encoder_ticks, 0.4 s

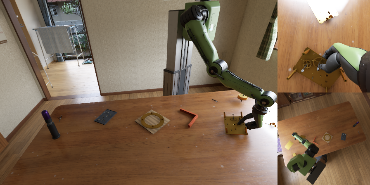R joints 33 -1 44 -83 -27, 488 -158 789, -61 -27 -74, 64 38 -67, 1, tips 18 38 123, 24 56 125, 7 53 125, -10 41 58. Torso joints 824. Base. Camera 624 -1028 1440, -68 53 -51, 64 77 -6
2419,2036,2549,1108,1739,1,18,38,123,24,56,125,7,53,125,-10,41,58,824,0,0,2048

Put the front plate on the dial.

2409,2036,2571,1102,1738,0,16,57,115,22,45,121,6,42,119,-11,43,56,824,0,0,2048
